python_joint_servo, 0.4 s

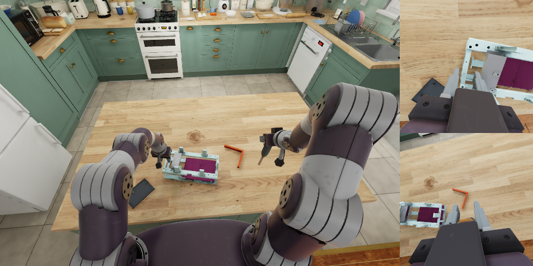R joints 31 13 29 114 -58 -22 31, 471 -350 350, 64 -1 -77, -1 -100 0, 35. L joints -4 49 54 41 4 27 -12, 549 143 117, 15 -5 -99, -22 -98 1, 35. Torso joints 843. Base. Camera 21 -8 955, 64 -6 -76, -9 -100 0
right.servo_j([0.539, 0.226, 0.505, 1.997, -1.005, -0.390, 0.548])
right.gripper.move(0.035)
left.servo_j([-0.078, 0.863, 0.946, 0.707, 0.076, 0.464, -0.205])
left.gripper.move(0.035)
torso.move(0.843)
base.move(0.000, 0.000, 0.000)

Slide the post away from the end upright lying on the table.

right.servo_j([0.539, 0.225, 0.501, 2.001, -1.011, -0.389, 0.553])
right.gripper.move(0.026)
left.servo_j([-0.077, 0.929, 0.910, 0.663, 0.065, 0.463, -0.197])
